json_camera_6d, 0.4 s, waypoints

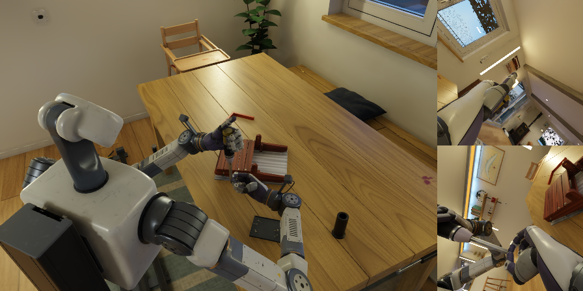R 37 129 1155, -97 -6 -22, -16 -51 84, 0, tips 18 42 106, 19 54 107, 7 45 63, -11 43 56, -22 42 51. L 38 -3 988, 27 37 -89, -87 49 -5, 0, tips 68 -94 80, 22 -49 87, 5 -44 82, -11 -42 79, -29 -46 75. Base. Camera 1037, -7 -77 -63
{"right": {"position": [0.037, 0.129, 1.155], "rotation": [0.167, -0.855, -0.490, -0.156, -0.514, 0.843], "gripper": 0.000, "thumb": [0.018, 0.042, 0.106], "index": [0.019, 0.054, 0.107], "middle": [0.007, 0.045, 0.063], "ring": [-0.011, 0.043, 0.056], "little": [-0.022, 0.042, 0.051]}, "left": {"position": [0.038, -0.003, 0.988], "rotation": [-0.416, -0.787, -0.455, -0.870, 0.491, -0.054], "gripper": 0.000, "thumb": [0.068, -0.094, 0.080], "index": [0.022, -0.049, 0.087], "middle": [0.005, -0.044, 0.082], "ring": [-0.011, -0.042, 0.079], "little": [-0.029, -0.046, 0.075]}, "base": [0.000, 0.000, 0.000]}

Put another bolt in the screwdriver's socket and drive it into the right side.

{"right": {"position": [0.036, 0.125, 1.157], "rotation": [0.148, -0.796, -0.587, -0.160, -0.605, 0.780], "gripper": 0.000, "thumb": [0.021, 0.054, 0.098], "index": [0.021, 0.042, 0.099], "middle": [0.007, 0.045, 0.063], "ring": [-0.011, 0.043, 0.056], "little": [-0.021, 0.041, 0.051]}, "left": {"position": [0.038, -0.003, 0.988], "rotation": [-0.414, -0.784, -0.463, -0.870, 0.490, -0.052], "gripper": 0.000, "thumb": [0.065, -0.095, 0.080], "index": [0.022, -0.048, 0.083], "middle": [0.005, -0.044, 0.078], "ring": [-0.011, -0.042, 0.076], "little": [-0.029, -0.045, 0.074]}, "base": [0.000, 0.000, 0.000]}
